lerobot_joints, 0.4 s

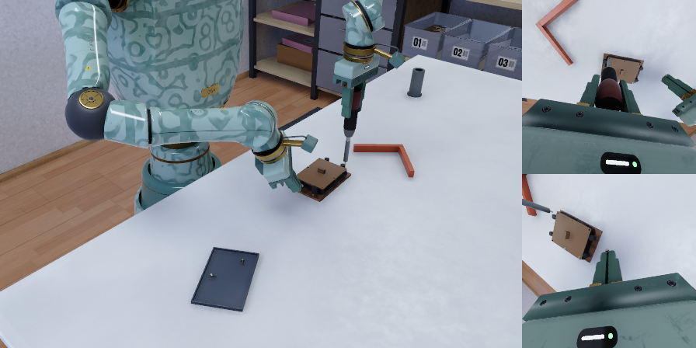R joints 61 35 -77 94 -126 65 -3, 491 -75 832, 13 48 -87, 64 -71 -30, 2. L joints 102 27 -106 92 -113 91 38, 501 114 950, -1 0 -100, 0 -100 0, 34. Torso joints 331. Base. Camera 1022 -780 1446, -55 62 -55, 75 67 0
{"right_j1.pos": 61.3, "right_j2.pos": 35.5, "right_j3.pos": -76.6, "right_j4.pos": 94.4, "right_j5.pos": -126.2, "right_j6.pos": 65.4, "right_j7.pos": -3.0, "right_grip.pos": 2, "left_j1.pos": 102.0, "left_j2.pos": 26.5, "left_j3.pos": -106.1, "left_j4.pos": 92.4, "left_j5.pos": -112.5, "left_j6.pos": 90.6, "left_j7.pos": 38.1, "left_grip.pos": 31, "t1.pos": 330.8, "forward.pos": 0.0, "left.pos": 0.0, "turn_left.pos": 0.0}

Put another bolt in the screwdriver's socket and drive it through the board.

{"right_j1.pos": 58.7, "right_j2.pos": 28.3, "right_j3.pos": -78.4, "right_j4.pos": 93.3, "right_j5.pos": -125.7, "right_j6.pos": 51.2, "right_j7.pos": -22.2, "right_grip.pos": 0, "left_j1.pos": 102.1, "left_j2.pos": 26.5, "left_j3.pos": -106.1, "left_j4.pos": 92.4, "left_j5.pos": -112.5, "left_j6.pos": 90.7, "left_j7.pos": 38.1, "left_grip.pos": 22, "t1.pos": 330.9, "forward.pos": 0.0, "left.pos": -0.1, "turn_left.pos": 0.0}
